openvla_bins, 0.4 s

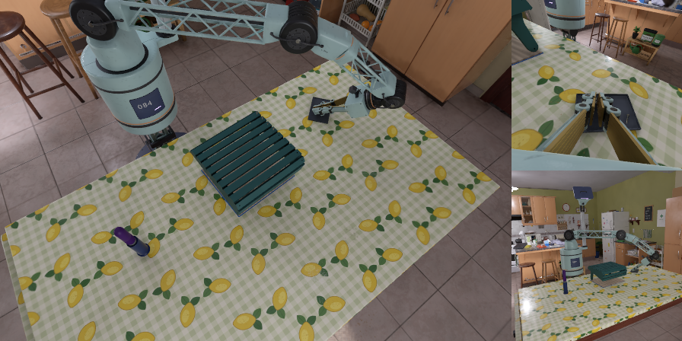R 295 -288 1343, -72 3 69, 41 -79 45, 6. Base. Camera 1050, 0 -50 -87

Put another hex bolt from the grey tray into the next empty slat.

125 114 96 121 134 138 0 128 128 128
